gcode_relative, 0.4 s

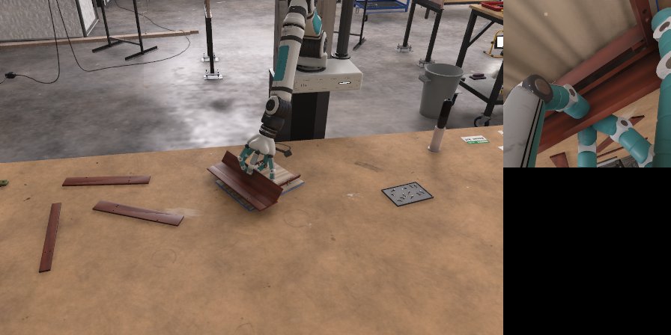R 602 -345 59, 25 -42 -87, 44 -75 49, 3, tips 0 -10 133, 89 -29 145, 6 8 132, -5 8 133, -97 -32 142. Base. Camera 1744 -494 864, -82 11 -56, 14 99 0

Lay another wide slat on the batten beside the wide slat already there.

G91 G1 X0.0 Y0.0 Z0.0 A0.0 B0.0 C0.0 S6.4
M100 (thumb) 0.0 -5.7 3.5
M100 (middle) 3.3 4.1 2.5
M100 (ring) -3.3 5.0 2.9
M100 (little) 1.4 0.8 1.3
